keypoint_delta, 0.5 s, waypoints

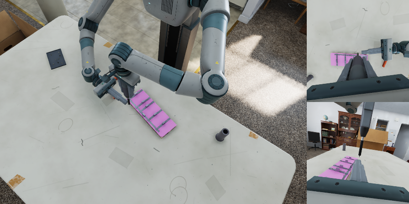R -125 954 508, 79 9 -60, -60 -1 -80, 0. L -98 813 485, 0 100 1, -80 0 61, 37. Base. Camera 1056, 3 88 47, 100 -3 0

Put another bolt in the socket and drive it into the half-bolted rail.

R570488541483581514483581514 L535552536531500479473500524 B500500500
